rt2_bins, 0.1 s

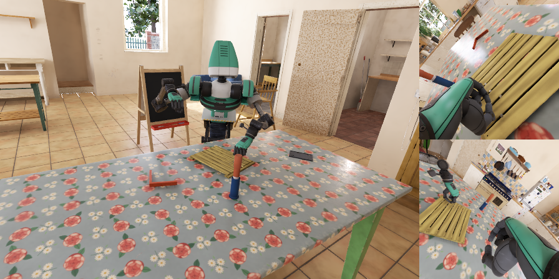R 552 -241 1009, 21 14 -97, 79 55 25, 1, tips 18 35 106, 18 59 108, 6 44 74, -10 40 66, -21 39 59. L 655 143 793, 3 4 -100, -66 75 1, 0, tips 18 -40 105, 20 -54 107, 6 -45 63, -10 -43 56, -22 -42 51. Base. Camera 1931 0 1424, -92 -3 -38, -6 100 6

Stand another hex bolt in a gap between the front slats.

0 128 128 128 128 128 128 251 128 128 128 128 128 128 128 128 128 128 128 128 128 128 128 133 119 127 129 128 133 255 128 128 128 128 128 128 128 128 128 128 128 128 128 128 128 128 128 128
